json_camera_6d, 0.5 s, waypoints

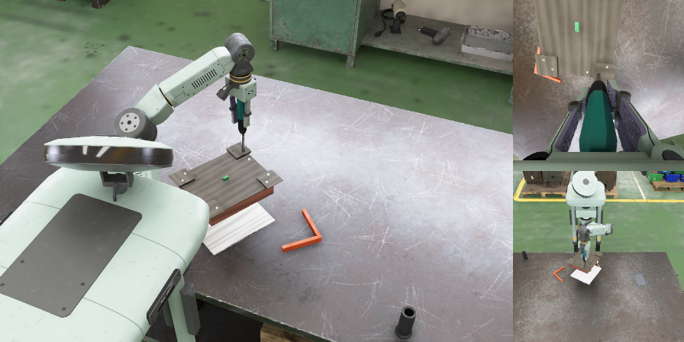R -43 -160 1798, 2 73 69, -68 -50 54, 27. Base. Camera 1448, -1 -73 -69
{"arm": {"position": [-0.043, -0.160, 1.798], "rotation": [-0.738, 0.471, -0.484, -0.675, -0.498, 0.544], "gripper": 0.027}, "base": [0.000, 0.000, 0.000]}

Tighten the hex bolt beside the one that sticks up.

{"arm": {"position": [-0.043, -0.155, 1.802], "rotation": [-0.738, 0.471, -0.483, -0.674, -0.498, 0.545], "gripper": 0.000}, "base": [0.000, 0.000, 0.000]}
